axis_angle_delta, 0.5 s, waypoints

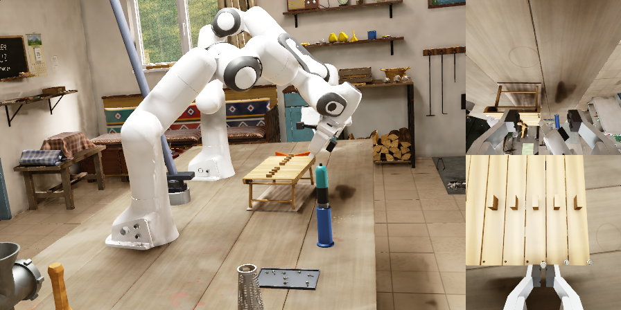R 501 106 138, -56 7 -83, 12 99 0, 6. L 531 337 164, -5 -42 -91, 99 -11 0, 60. Camera 720 -1784 579, -26 94 -22, 97 24 -9

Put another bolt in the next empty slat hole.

right position: 0.1 -0.1 -0.4; rotation: 0.57 -0.37 -0.73 1.3; gripper: 0.0
left position: 0.0 0.0 0.0
